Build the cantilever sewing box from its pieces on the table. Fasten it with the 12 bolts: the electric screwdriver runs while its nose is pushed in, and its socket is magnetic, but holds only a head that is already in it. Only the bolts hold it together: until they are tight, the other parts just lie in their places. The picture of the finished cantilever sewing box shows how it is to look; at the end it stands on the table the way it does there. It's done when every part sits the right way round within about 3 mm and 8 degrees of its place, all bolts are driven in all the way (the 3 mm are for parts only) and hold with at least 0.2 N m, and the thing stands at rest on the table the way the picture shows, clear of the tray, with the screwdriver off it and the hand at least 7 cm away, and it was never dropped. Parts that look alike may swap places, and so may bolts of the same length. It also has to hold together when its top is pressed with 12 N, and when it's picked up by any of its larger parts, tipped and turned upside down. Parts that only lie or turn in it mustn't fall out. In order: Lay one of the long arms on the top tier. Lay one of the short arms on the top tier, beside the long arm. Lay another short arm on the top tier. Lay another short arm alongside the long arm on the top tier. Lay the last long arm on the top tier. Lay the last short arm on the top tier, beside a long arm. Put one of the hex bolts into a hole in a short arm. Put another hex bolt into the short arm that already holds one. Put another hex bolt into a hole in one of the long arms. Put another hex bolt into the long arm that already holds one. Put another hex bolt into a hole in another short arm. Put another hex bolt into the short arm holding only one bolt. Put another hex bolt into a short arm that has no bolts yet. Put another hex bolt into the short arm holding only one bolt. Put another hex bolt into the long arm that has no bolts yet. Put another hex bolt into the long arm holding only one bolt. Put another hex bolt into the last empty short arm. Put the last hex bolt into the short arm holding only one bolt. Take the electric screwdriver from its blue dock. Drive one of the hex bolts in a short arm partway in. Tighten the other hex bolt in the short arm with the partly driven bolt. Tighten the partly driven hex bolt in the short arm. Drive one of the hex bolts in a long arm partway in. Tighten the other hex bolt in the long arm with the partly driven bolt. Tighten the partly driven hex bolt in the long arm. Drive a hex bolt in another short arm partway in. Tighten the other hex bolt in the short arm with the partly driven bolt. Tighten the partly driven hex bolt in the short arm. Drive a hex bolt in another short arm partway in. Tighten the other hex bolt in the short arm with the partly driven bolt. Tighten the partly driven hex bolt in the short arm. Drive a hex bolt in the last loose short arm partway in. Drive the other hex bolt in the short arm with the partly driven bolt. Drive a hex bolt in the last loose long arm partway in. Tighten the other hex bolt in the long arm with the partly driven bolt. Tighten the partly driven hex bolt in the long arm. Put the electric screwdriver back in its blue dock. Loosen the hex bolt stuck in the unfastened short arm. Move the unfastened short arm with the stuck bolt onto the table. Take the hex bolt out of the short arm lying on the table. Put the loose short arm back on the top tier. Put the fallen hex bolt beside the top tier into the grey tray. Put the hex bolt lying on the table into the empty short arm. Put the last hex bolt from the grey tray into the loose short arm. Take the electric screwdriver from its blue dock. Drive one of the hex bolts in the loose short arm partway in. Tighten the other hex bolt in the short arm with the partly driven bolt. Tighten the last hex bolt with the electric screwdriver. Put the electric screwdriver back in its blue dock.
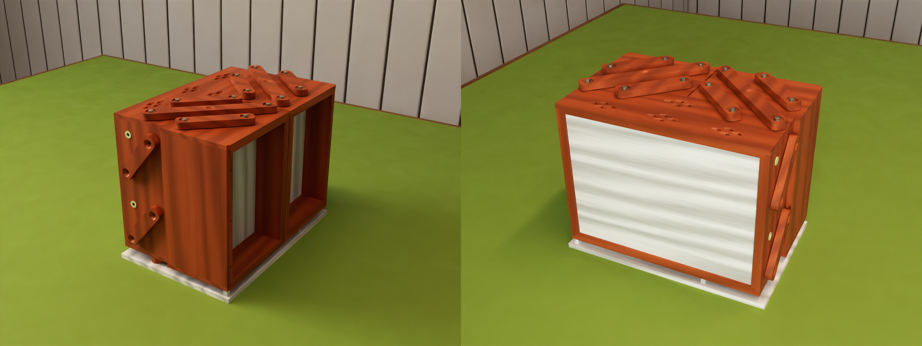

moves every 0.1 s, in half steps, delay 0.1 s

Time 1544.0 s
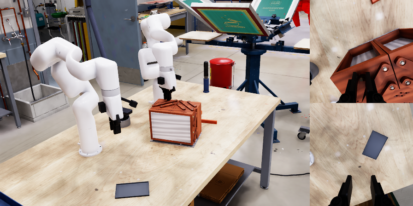C523 R446658557500600499544499410034e369591631 L504673675499600501569501428015e486588778

hold
hold
hold
hold
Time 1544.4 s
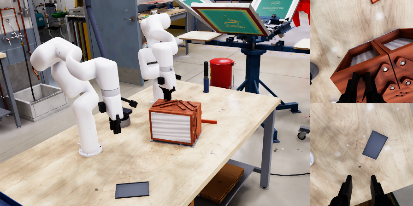C523 R446658557500600499544499410034e369591631 L504673675499600501569501428015e486588778

hold
hold
hold
L500500500500500500485
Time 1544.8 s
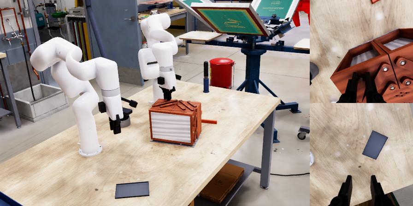C523 R446658557500600499544499410034e369591631 L504673675499600501569501428015e486588778

hold
hold
hold
hold
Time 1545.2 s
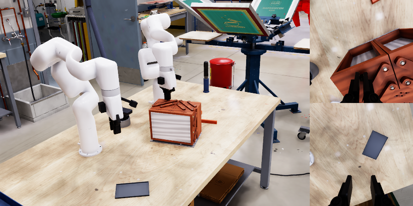C523 R446658557500600499544499410034e369591631 L504673675499600501569501428007e486588778

hold
hold
hold
hold
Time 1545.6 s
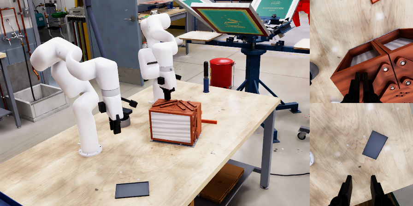C523 R446658557500600499544499410034e369591631 L504673675499600501569501428006e486588778

hold
hold
hold
hold
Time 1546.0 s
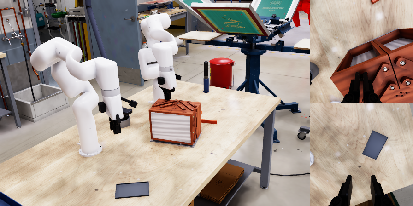C523 R446658557500600499544499410034e369591631 L504673675499600501569501428006e486588778

hold
hold
hold
hold
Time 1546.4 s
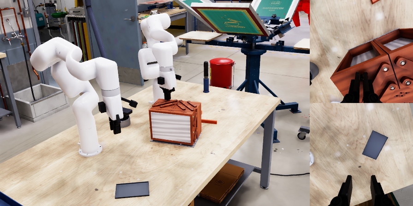C523 R446658557500600499544499410034e369591631 L504673675499600501569501428006e486588778

hold
hold
hold
hold
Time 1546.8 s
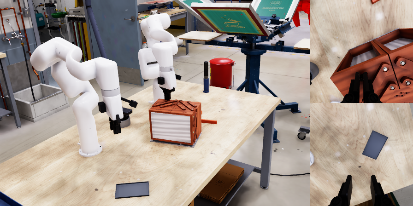C523 R446658557500600499544499410034e369591631 L504673675499600501569501428006e486588778

hold
hold
L500500498500498500500
L500500498500486500500
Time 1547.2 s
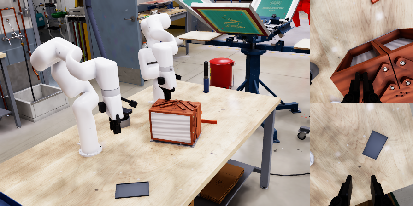C523 R446658557500600499544499410034e369591631 L504673675499600501569501428006e486588778

L500500498500474500500
L500500500500468500500
L500500502500468500500
L500500502500468500500
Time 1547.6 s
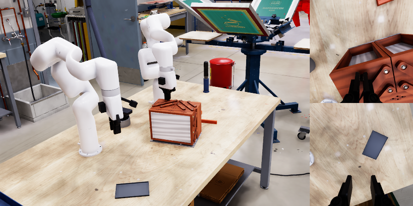C523 R446658557500600499544499410034e369591631 L504673675499600501579502439006e485588778

L500500500500466500500
L500500500500466500500
L500500500500466500500
L500500502500470500500
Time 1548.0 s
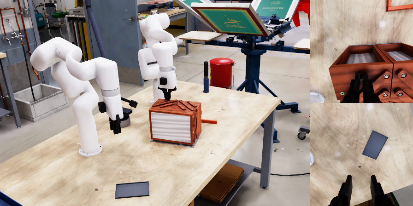C523 R446658557500600499544499410034e369591631 L505673675499600500591501458006e484588778

L500500502502480500500
hold
hold
hold
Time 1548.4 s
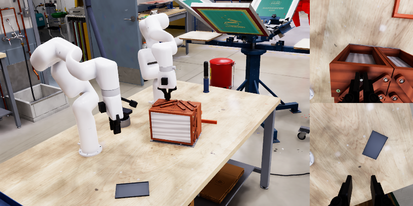C523 R446658557500600499544499410034e369591631 L505673675499600500596501472006e484588778

L500500500500498500500
L500500500500484500500
L500500500500466500500
L500500500500454500500
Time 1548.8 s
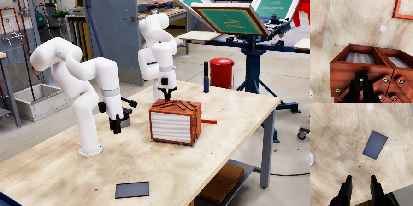C523 R446658557500600499544499410034e369591631 L505673675499600500597501476006e483588778

L500500500500452500500
L500500502500450500500
L500500502500450500500
L500500502500466500500
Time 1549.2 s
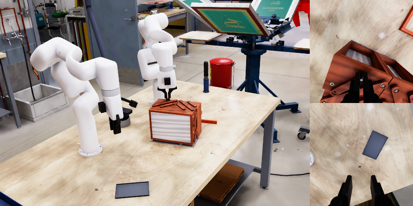C523 R446658557500600499544499410034e369591631 L505673676499600500600501509006e482588777

hold
hold
hold
L498500500
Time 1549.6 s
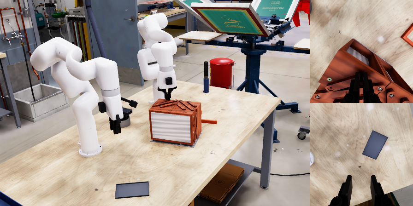C523 R446658557500600499544499410034e369591631 L505673676499600500597501524006e481588778

L498500500502486500500
L498500500502468500500
L500500500500454500500
L500500500500452500500
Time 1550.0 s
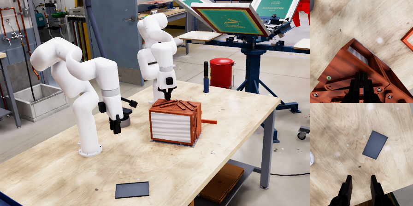C523 R446658557500600499544499410034e369591631 L505673676499600500594500533006e481588777

L500500500500450502500
L500500500500450500500
L500500500500464500500
L500500500500482500500
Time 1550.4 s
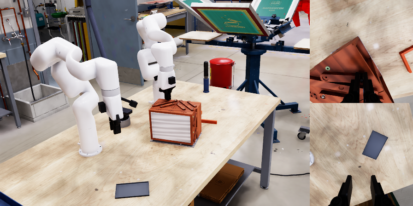C523 R446658557500600499544499410034e369591631 L505673676499600500578501563006e479589777

hold
hold
hold
L500500500500490500500
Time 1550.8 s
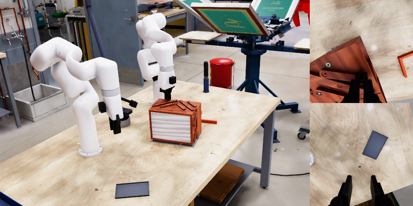C523 R446658557500600499544499410034e369591631 L505673676499600500572501569006e479589777

L500500500500472500500
L500500500500456500500
L500500500500452500500
L500500500500450500500
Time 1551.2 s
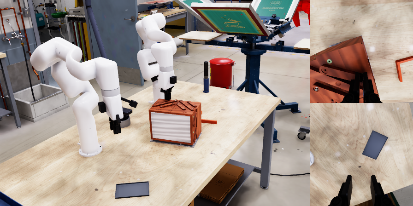C523 R446658557500600499544499410034e369591631 L505673676499600500560501580006e478589777

L498500500500450500500
L498500500500460500500
hold
L498500500502494500500
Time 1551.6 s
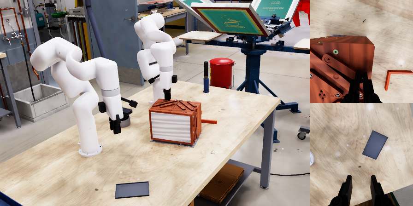C523 R446658557500600499544499410034e369591631 L505673676499600499531501595006e476589776

hold
L500500500500500500500
L500500500500494500500
L500500500500476500500
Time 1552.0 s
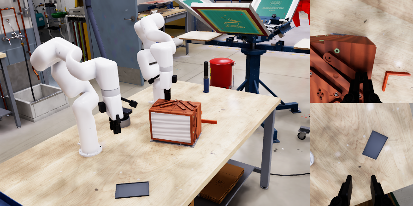C523 R446658557500600499544499410034e369591631 L505673676500600500528500596006e476589776

L500500500500460500500
L500500500500450500500
L500498500500450500500
L500500500500450500500
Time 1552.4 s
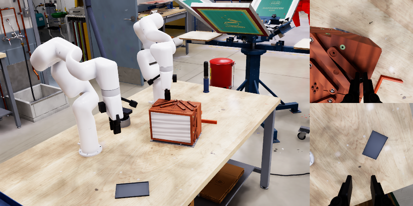C523 R446658557500600499544499410034e369591631 L505673676500600500505500600006e474590776

L500500500500458500500
L500500500500474500500
hold
hold
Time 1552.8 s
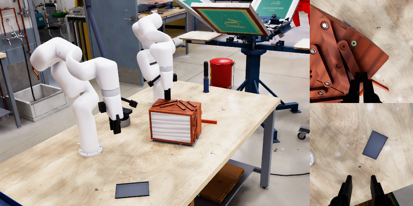C523 R446658557500600499544499410034e369591631 L504673676499600499477500597006e473590776

hold
L500500500502496500500
L500498500502480500500
L500498500500462500500
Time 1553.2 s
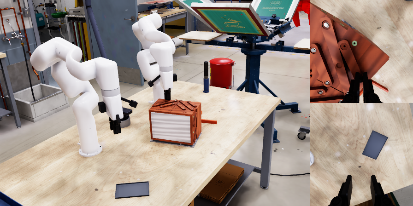C523 R446658557500600499544499410034e369591631 L504673676500600499476500597006e472590775

L500500500500452500500
L500500500500448500500
L500500500500448500500
L500500500500456500500
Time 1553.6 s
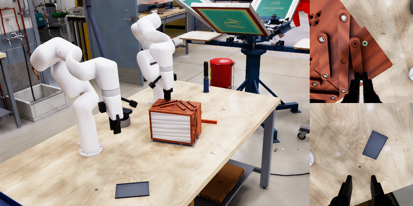C523 R446658557500600499544499410034e369591631 L504673676500600499448500585006e471590775

L500500502502472500500
hold
hold
hold
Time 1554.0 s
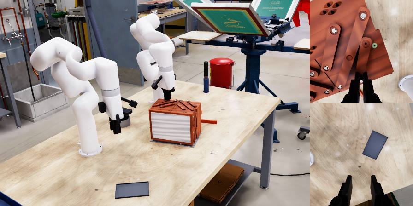C523 R446658557500600499544499410034e369591631 L504673676500600499431500573006e469591774

L500500502500498500500
L500500500500482500500
L500500500500464500500
L500500500502454500500
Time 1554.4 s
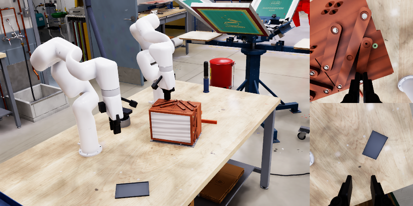C523 R446658557500600499544499410034e369591631 L504673676500600499428501570006e468591774

L500500500500452500500
L500500500500452500500
L500500500500452500500
L500500500500466500500
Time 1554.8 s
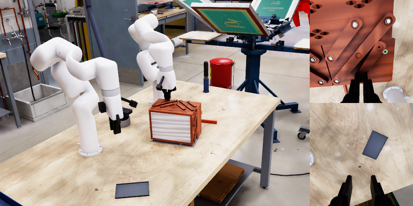C523 R446658557500600499544499410034e369591631 L504673676500600500409500542006e466592773

hold
hold
hold
hold
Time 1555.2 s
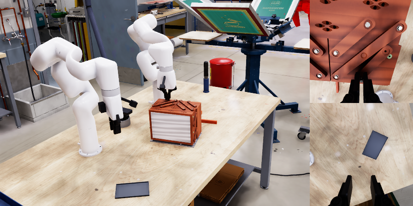C523 R446658557500600499544499410034e369591631 L504673676500600500404500528006e465592773

L500500500502486500500
L500500500502468500500
L500500500500454500500
L500500500500452500500
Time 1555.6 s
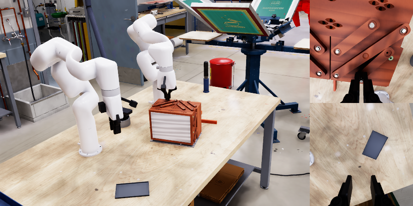C523 R446658557500600499544499410034e369591631 L504673676500600500402500518006e464593772

L500500500500450500500
L500500500500450500500
L498500500500462500500
hold
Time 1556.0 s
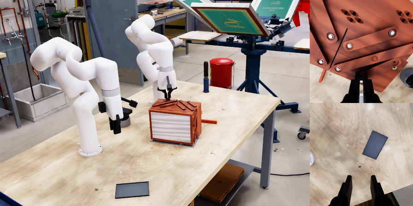C523 R446658557500600499544499410034e369591631 L504673676500600500401500485006e461594771

hold
hold
hold
L500500500500500500514
L500500500500500500507
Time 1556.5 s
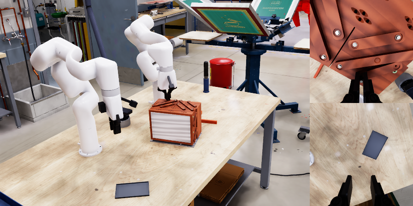C523 R446658557500600499544499410034e369591631 L504673676500600500403501476006e460594771

hold
hold
hold
hold
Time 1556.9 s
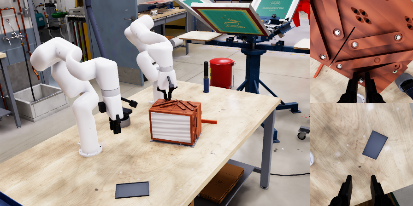C523 R446658557500600499544499410034e369591631 L504673676501600500403501476013e460594771

hold
hold
hold
hold
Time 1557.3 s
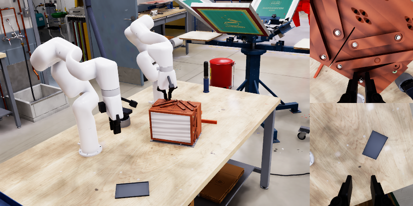C523 R446658557500600499544499410034e369591631 L504673676500600500403501476013e460594771

hold
hold
hold
hold
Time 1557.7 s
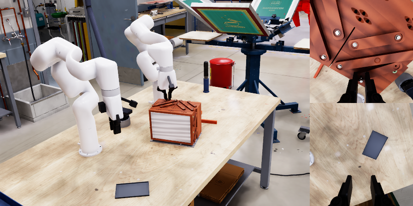C523 R446658557500600499544499410034e369591631 L504673676500600500403501476013e460594771

hold
hold
hold
L500500500500510500500
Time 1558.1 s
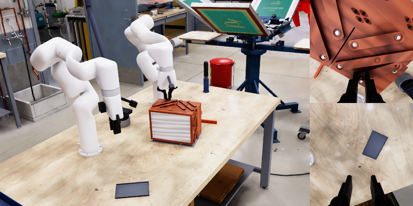C523 R446658557500600499544499410034e369591631 L504673676500600500403501476013e460594771

L500500500500534500500
L500500500500554500500
L500500502500564500500
L500500502500566500500
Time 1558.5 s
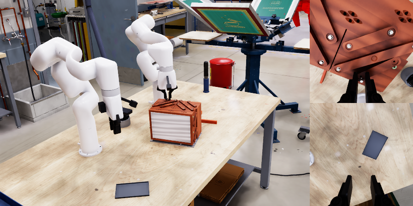C523 R446658557500600499544499410034e369591631 L504673676501600500400501497013e462593772

L500500502500564500500
L498500500500564500500
L500500500500566500500
L500502500500566500500
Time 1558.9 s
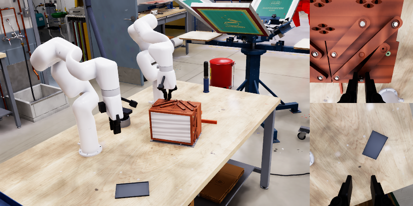C523 R446658557500600499544499410034e369591631 L504673676501600500409501542013e466592774

L500500500500566500500
L500500500500564500500
L500500500500564500500
L500500500500566500500
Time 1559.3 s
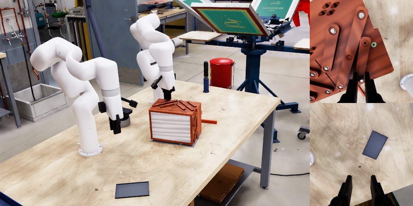C523 R446658557500600499544499410034e369591631 L504673676500600499438501578013e470591775

L500500500500566500500
L500500500500564500500
L500500500500566500500
L500500498500566502500
